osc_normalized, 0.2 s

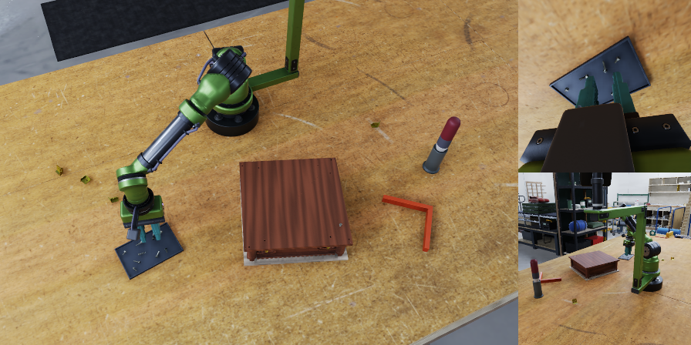R 322 -351 40, 9 -2 -100, 23 97 0, 25. Camera 943 -341 1097, -53 24 -81, 41 91 1

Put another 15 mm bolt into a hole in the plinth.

[0.010, -0.001, -0.014, 0.000, 0.000, 0.000, 0.75]
